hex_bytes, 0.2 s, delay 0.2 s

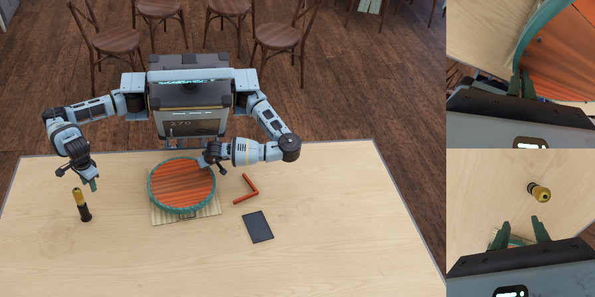R -493 1248 1008, 0 100 1, -77 0 64, 44. L -45 1401 1259, -20 89 40, -87 3 -50, 6. Base. Camera 1495, 2 71 70, 100 -3 0

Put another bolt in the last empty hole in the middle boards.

8008008008008008009898078117F2800800800FFD800800800
